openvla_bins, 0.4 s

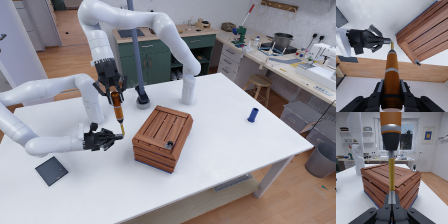R -234 117 821, 92 -9 38, 35 61 -71, 0. L -206 -55 691, 22 95 24, 87 -30 38, 31. Camera 807, 3 -77 -64

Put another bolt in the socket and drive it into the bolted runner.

128 128 128 128 128 128 0 129 126 126 128 128 128 3
